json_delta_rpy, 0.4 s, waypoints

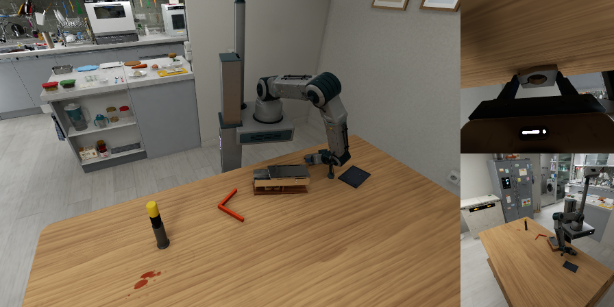R 284 -180 22, -8 77 -64, -100 -9 1, 75. Base. Camera -274 -1138 811, 9 80 -59, 99 -12 -2

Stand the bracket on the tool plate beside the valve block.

{"arm": {"position": {"x": 0.5, "y": 0.9, "z": 13.9}, "rotation": {"roll": 0.4, "pitch": -0.2, "yaw": 0.0}, "grip": 0.59}, "base": {"forward": 0.2, "left": 0.0, "turn_left": 0.1}}
